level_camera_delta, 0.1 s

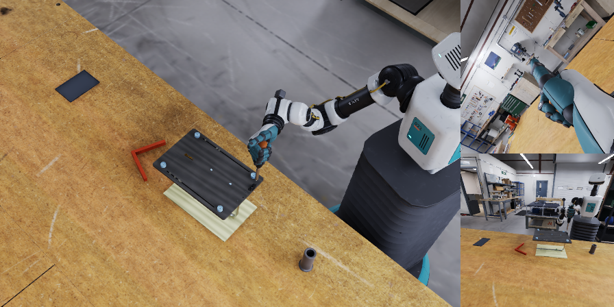R 179 1315 909, 31 -6 -95, -95 -3 -31, 0, tips 64 96 79, 22 32 66, 5 30 66, -12 31 68, -28 39 71. Base. Camera 1703, 4 81 58, 100 -5 0

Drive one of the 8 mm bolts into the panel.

R500500500501500500500t500500500i500503495m500504494r500502496l500500498 B500500500
